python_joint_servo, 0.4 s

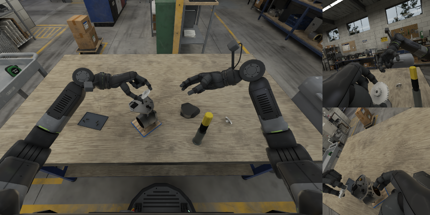R joints 38 33 -18 101 84 -82 62, 467 -104 1046, -36 86 -37, 88 17 -45, 66, tips 15 6 124, 24 87 125, 6 87 125, -10 40 66, -22 39 60. L joints 41 36 -32 95 111 -60 -28, 463 69 1030, -18 -70 -69, -49 68 -55, 28, tips 15 -17 124, 15 -76 126, 6 -45 63, -10 -43 56, -22 -41 51. Torso joints 324. Base. Head 0 50. Camera 79 0 1410, 63 0 -78, 0 -100 0
right.servo_j([0.670, 0.570, -0.306, 1.762, 1.472, -1.427, 1.075])
right.gripper.move(0.066)
right.move_thumb(0.015, 0.006, 0.124)
right.move_index(0.024, 0.087, 0.125)
right.move_middle(0.006, 0.087, 0.125)
right.move_ring(-0.010, 0.040, 0.066)
right.move_little(-0.022, 0.039, 0.060)
left.servo_j([0.712, 0.636, -0.553, 1.651, 1.942, -1.054, -0.495])
left.gripper.move(0.028)
left.move_thumb(0.015, -0.017, 0.124)
left.move_index(0.015, -0.076, 0.126)
left.move_middle(0.006, -0.045, 0.063)
left.move_ring(-0.010, -0.043, 0.056)
left.move_little(-0.022, -0.041, 0.051)
torso.move(0.324)
base.move(0.000, 0.000, 0.000)
head.move(0.000, 0.871)

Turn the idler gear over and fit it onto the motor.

right.servo_j([0.657, 0.586, -0.294, 1.740, 1.454, -1.376, 0.771])
right.move_index(0.024, 0.086, 0.125)
right.move_middle(0.006, 0.086, 0.125)
right.move_little(-0.021, 0.039, 0.059)
left.servo_j([0.961, 0.687, -0.786, 1.726, 1.538, -1.133, -0.112])
left.gripper.move(0.014)
left.move_thumb(0.016, -0.035, 0.120)
left.move_index(0.017, -0.057, 0.121)
left.move_middle(0.006, -0.044, 0.063)
left.move_little(-0.021, -0.041, 0.051)
